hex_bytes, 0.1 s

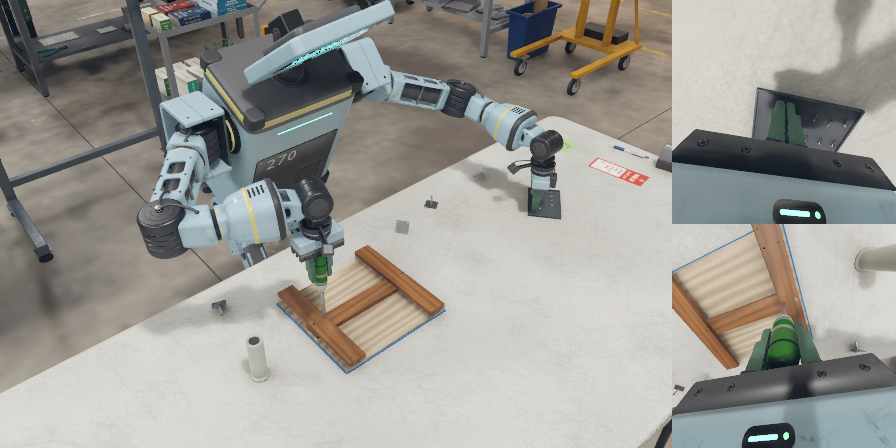R -79 942 1065, 0 100 1, -86 0 -51, 31. L 553 1107 1526, 0 100 0, 26 0 97, 2. Base. Camera 1122, -3 60 80, 100 4 0

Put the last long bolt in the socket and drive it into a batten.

7FE8437C4800800800FEF800800800800800800FFF800800800
